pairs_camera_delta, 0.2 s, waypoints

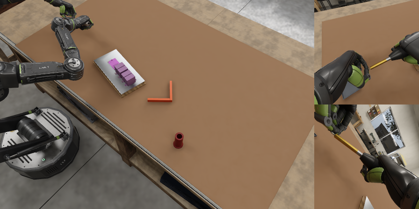R -392 -450 1464, 47 33 82, 40 -91 13, 0, tips 35 63 103, 20 36 70, 5 35 70, -9 31 64, -22 31 61. L -526 -515 1503, 21 88 43, -67 45 -59, 0, tips 18 -41 105, 19 -52 108, 7 -44 65, -10 -42 58, -22 -41 52. Base. Camera 1863, 0 -54 -84

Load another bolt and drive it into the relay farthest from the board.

R: position x=+4 y=+1 z=-4 rotation rx=+0.0 ry=-0.2 rz=+0.0 thumb thumb_x=-2 thumb_y=+3 thumb_z=-1 index index_x=+1 index_y=+8 index_z=-14 middle middle_x=+0 middle_y=+8 middle_z=-13 ring ring_x=-1 ring_y=+10 ring_z=-10 little little_x=+1 little_y=+10 little_z=-10 | L: position x=+0 y=+0 z=+0 thumb thumb_x=+0 thumb_y=-2 thumb_z=-1 index index_x=+0 index_y=+2 index_z=-1 middle middle_x=+0 middle_y=+1 middle_z=+1 ring ring_x=+0 ring_y=+0 ring_z=+1 little little_x=+0 little_y=+0 little_z=+1 | base forward=+0 left=+0 turn_left=+0.0
